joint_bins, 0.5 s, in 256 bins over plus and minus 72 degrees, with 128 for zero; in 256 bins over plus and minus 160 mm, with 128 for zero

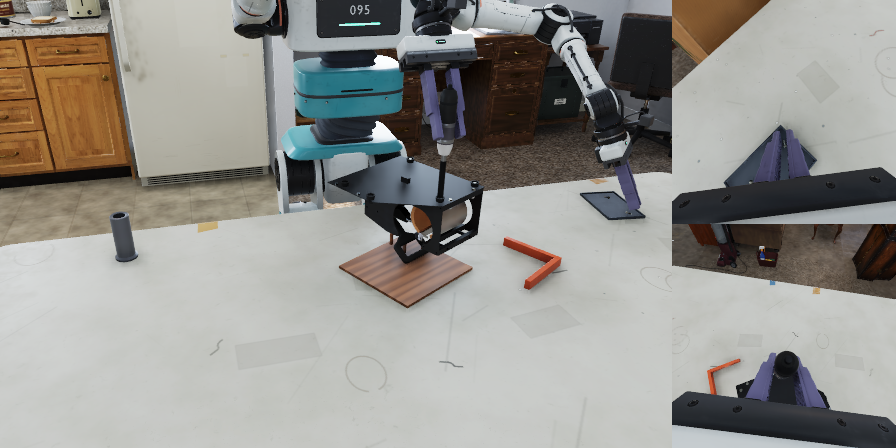R joints 121 -2 -119 69 99 -62 69, 631 31 328, 54 1 -84, 2 -100 0, 30. L joints 32 82 -60 88 54 -48 68, 441 626 36, 33 33 -88, 71 -70 0, 11. Torso joints 386. Base. Camera 1528 -378 659, -86 20 -47, 23 97 0

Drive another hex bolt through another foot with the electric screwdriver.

128 127 125 128 130 130 128 2 128 128 128 128 128 128 128 21 127 128 128 128
